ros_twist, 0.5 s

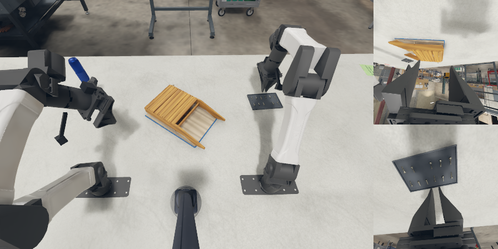R 474 -375 818, 6 1 -100, -6 100 1, 14. L 247 256 940, 45 -48 -75, 76 65 3, 70. Camera -90 -1 1392, 55 -1 -84, -2 -100 0

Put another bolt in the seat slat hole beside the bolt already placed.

right_twist: {linear: {x: -0.001, y: -0.014, z: -0.043}, angular: {x: 0.00, y: -0.01, z: -0.02}}
right_gripper: {position: 0.014}
left_twist: {linear: {x: 0.000, y: 0.000, z: -0.001}, angular: {x: 0.00, y: 0.00, z: 0.00}}
left_gripper: {position: 0.070}
